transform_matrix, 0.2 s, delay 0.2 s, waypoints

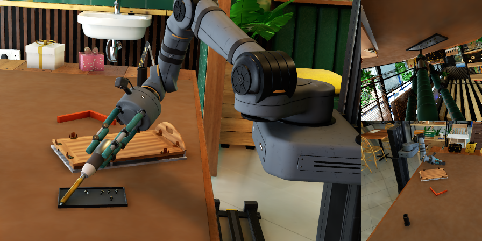R 506 -9 78, 43 77 -47, -87 23 -43, 37. Base. Camera 337 1227 528, -1 -96 -28, -100 -1 6
matrix: 0.225 -0.872 0.435 0.506 -0.594 0.231 0.770 -0.009 -0.772 -0.432 -0.466 0.078; gripper: 0.037
base: 0.000 0.000 0.000

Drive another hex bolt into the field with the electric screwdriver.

matrix: 0.401 -0.804 0.438 0.506 -0.629 0.106 0.770 -0.008 -0.666 -0.585 -0.464 0.078; gripper: 0.020
